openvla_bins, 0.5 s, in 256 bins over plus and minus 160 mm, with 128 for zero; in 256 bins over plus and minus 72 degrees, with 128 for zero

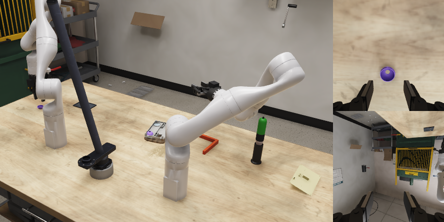R 158 -120 1689, -55 -39 74, -84 23 -50, 52. L -721 -80 1998, -2 90 45, 85 25 -46, 52. Camera 917, 2 -89 -45

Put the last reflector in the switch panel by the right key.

128 128 128 128 128 128 155 127 149 139 128 128 128 155
